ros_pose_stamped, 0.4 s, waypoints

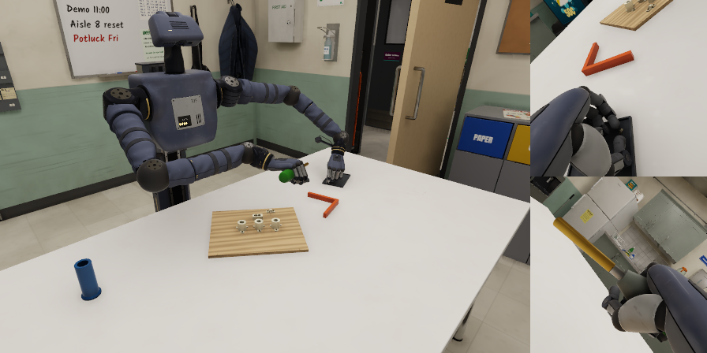R 584 129 161, 58 15 -80, 66 49 57, 0, tips 36 63 103, 20 34 72, 5 33 72, -9 28 69, -21 28 68. L 416 503 0, -7 -19 -98, -59 80 -11, 3, tips 18 -34 106, 18 -61 108, 7 -44 74, -10 -40 66, -21 -39 60. Camera 1186 -617 624, -66 63 -41, 69 73 0
right_pose: {position: {x: 0.5838, y: 0.1294, z: 0.1606}, orientation: {x: 0.457, y: 0.832, z: 0.217, w: 0.228}}
right_gripper: {position: 0.0000}
right_thumb: {thumb_x: 0.0363, thumb_y: 0.0627, thumb_z: 0.1033}
right_index: {index_x: 0.0195, index_y: 0.0344, index_z: 0.0724}
right_middle: {middle_x: 0.0055, middle_y: 0.0330, middle_z: 0.0723}
right_ring: {ring_x: -0.0087, ring_y: 0.0284, ring_z: 0.0692}
right_little: {little_x: -0.0209, little_y: 0.0276, little_z: 0.0678}
left_pose: {position: {x: 0.4160, y: 0.5028, z: -0.0002}, orientation: {x: 0.305, y: -0.947, z: 0.079, w: 0.064}}
left_gripper: {position: 0.0031}
left_thumb: {thumb_x: 0.0175, thumb_y: -0.0341, thumb_z: 0.1059}
left_index: {index_x: 0.0180, index_y: -0.0607, index_z: 0.1081}
left_middle: {middle_x: 0.0066, middle_y: -0.0436, middle_z: 0.0744}
left_ring: {ring_x: -0.0101, ring_y: -0.0398, ring_z: 0.0661}
left_little: {little_x: -0.0211, little_y: -0.0387, little_z: 0.0599}

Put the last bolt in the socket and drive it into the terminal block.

right_pose: {position: {x: 0.5834, y: 0.1295, z: 0.1615}, orientation: {x: 0.457, y: 0.833, z: 0.215, w: 0.228}}
right_thumb: {thumb_x: 0.0347, thumb_y: 0.0652, thumb_z: 0.1016}
right_index: {index_x: 0.0206, index_y: 0.0444, index_z: 0.0574}
right_middle: {middle_x: 0.0052, middle_y: 0.0419, middle_z: 0.0563}
right_ring: {ring_x: -0.0106, ring_y: 0.0394, ring_z: 0.0503}
right_little: {little_x: -0.0217, little_y: 0.0388, little_z: 0.0471}
left_pose: {position: {x: 0.4161, y: 0.5028, z: -0.0012}, orientation: {x: 0.304, y: -0.947, z: 0.079, w: 0.064}}
left_gripper: {position: 0.0000}
left_thumb: {thumb_x: 0.0174, thumb_y: -0.0375, thumb_z: 0.1060}
left_index: {index_x: 0.0194, index_y: -0.0520, index_z: 0.1082}
left_middle: {middle_x: 0.0066, middle_y: -0.0437, middle_z: 0.0745}
left_ring: {ring_x: -0.0102, ring_y: -0.0397, ring_z: 0.0661}
left_little: {little_x: -0.0208, little_y: -0.0387, little_z: 0.0599}
